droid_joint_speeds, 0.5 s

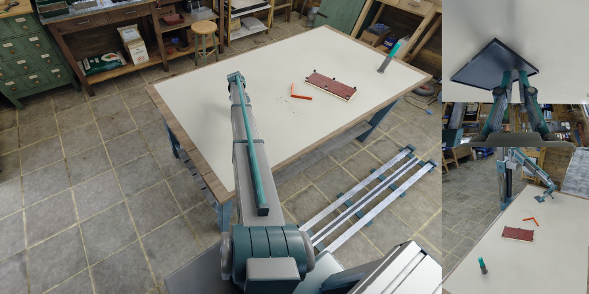R joints 31 78 215 215 -21 -100 -43, 681 -477 28, -50 -11 -86, 21 -98 0, 10. Torso joints 680. Base. Camera 18 130 902, 51 -33 -79, -54 -84 0

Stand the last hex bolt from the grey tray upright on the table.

[0.00, -0.01, 0.001, 0.001, 0.00, 0.01, 0.00, 0.89, 0.000, 0.000, 0.000, 0.000]
